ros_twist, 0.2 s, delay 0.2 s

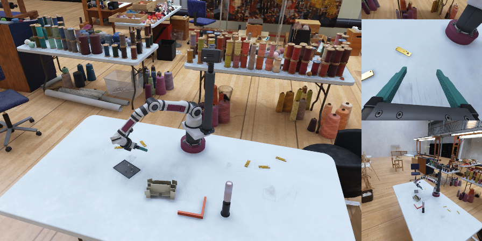R 355 -65 72, -64 -27 -71, -45 89 7, 80. Camera 774 1251 1174, -40 -73 -55, -88 48 0

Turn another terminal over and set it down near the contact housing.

twist: {linear: {x: -0.082, y: -0.177, z: -0.040}, angular: {x: -0.22, y: 0.40, z: -0.60}}
gripper: {position: 0.080}
